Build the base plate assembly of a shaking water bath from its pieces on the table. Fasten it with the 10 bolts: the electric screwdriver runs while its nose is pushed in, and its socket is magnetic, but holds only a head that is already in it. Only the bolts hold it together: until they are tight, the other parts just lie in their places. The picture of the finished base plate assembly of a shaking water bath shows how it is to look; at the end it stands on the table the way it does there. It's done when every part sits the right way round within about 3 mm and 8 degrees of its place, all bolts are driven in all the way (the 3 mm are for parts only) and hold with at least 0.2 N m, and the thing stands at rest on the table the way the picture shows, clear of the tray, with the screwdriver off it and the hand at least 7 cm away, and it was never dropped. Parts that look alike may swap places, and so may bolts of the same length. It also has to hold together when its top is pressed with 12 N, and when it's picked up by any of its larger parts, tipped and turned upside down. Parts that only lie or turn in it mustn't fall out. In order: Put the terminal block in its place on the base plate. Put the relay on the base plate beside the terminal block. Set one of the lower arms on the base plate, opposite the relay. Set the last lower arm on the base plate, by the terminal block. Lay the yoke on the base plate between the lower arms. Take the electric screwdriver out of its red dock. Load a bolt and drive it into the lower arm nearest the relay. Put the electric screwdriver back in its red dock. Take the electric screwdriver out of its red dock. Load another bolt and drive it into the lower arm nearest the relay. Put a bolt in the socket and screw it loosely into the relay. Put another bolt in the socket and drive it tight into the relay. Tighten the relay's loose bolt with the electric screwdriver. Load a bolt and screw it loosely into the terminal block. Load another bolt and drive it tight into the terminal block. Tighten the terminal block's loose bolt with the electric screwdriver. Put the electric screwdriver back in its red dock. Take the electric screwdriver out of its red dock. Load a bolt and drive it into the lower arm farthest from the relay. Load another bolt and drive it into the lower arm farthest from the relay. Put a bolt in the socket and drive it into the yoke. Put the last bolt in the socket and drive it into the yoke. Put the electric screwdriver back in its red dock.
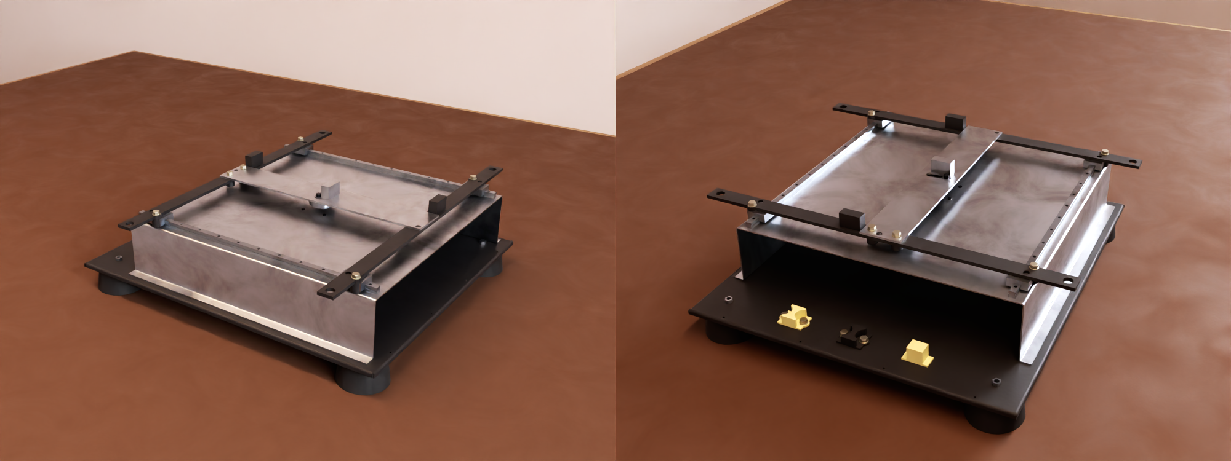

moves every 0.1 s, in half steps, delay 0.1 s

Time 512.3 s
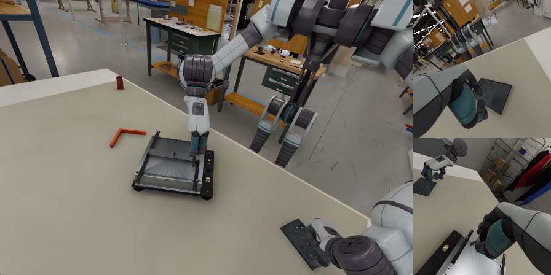C537 R505606377499600505504505400019t523536653i534574654m509577654e505593504 L605648316501600506480506402002t524458633i527425635m509446593e678546338

R445456575502518499500
R445458575503520500500t503523493
R446460577503520500500
R443462579500518500500
R440468582500520500500e490480570
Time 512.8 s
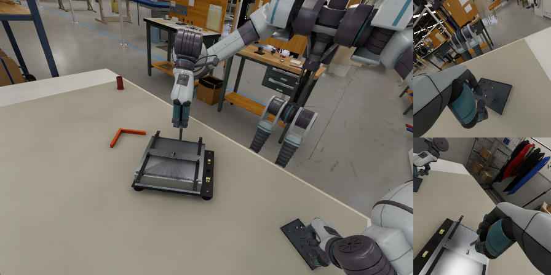C537 R491594397500600506486506401019t523536653i533574654m509577654e499587522 L605648316501600505480506402002t524458633i527425635m509446593e678546338

R440470582502520499500
R443474582502520499500
R441476580503520500500
R440480579503520500500
R439482580501520502500
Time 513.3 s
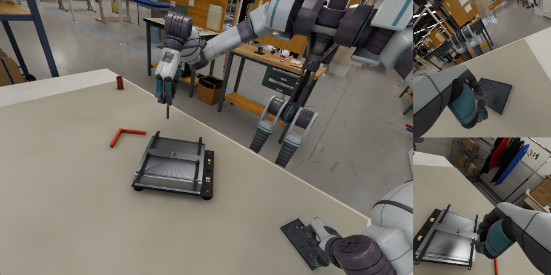C537 R475586420502600505468506405019t523536653i533574654m509577654e497580543 L604648317501600505480506402002t524458633i527425635m509446593e678546338

R440484582501520502500e510476569
R442486585502522499500
R442488585502522499500
R442494585503520500500t502523493
R443494582501520502500e520490556
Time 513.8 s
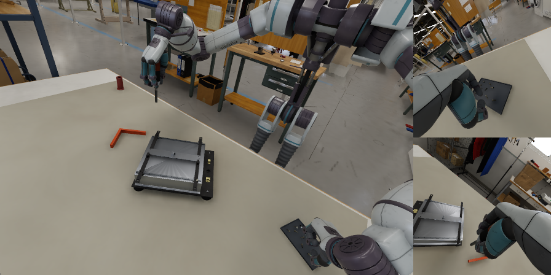C537 R458583443503600505450506414019t523536653i533574654m509577654e500573562 L605648317501600506480506402002t524458633i527425635m509446593e677546339

R444492584501522502500
R444492586503522500500
R441488586501520502500t502523492
R441494586501520502500
R441500586503520500500i498488496
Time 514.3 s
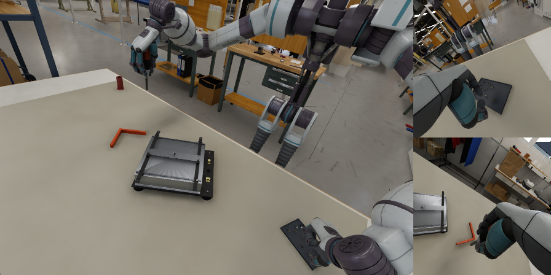C537 R443581466504600504434506425019t522536653i533574654m509577654e506572576 L604648316501600505480505402002t524458633i527425635m509446593e678546338

R440498584503520500500
R440498582501522502500
R441500580501522502500
R441500580503520500500
R440500584503520500500
